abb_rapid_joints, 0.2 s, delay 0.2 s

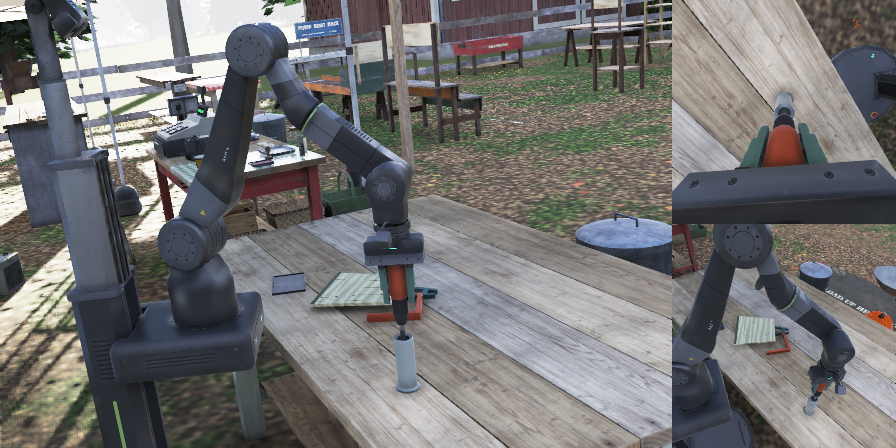R joints 16 36 94 0 51 83, 481 -192 200, 0 0 -100, -99 16 0, 36. Torso joints 491. Base. Camera 412 -1543 740, -3 96 -27, 99 -1 -11
MoveAbsJ [16.2,35.6,93.7,-0.5,50.8,83.4], vmax, fine, tool0;
g_MoveTo 36.3;
Set_torso [491.2];
Set_base [0.0,0.0,0.0];

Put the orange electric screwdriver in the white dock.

MoveAbsJ [16.2,38.9,95.1,-0.5,46.0,83.4], vmax, fine, tool0;
g_MoveTo 0.0;
Set_base [0.0,-0.1,0.0];
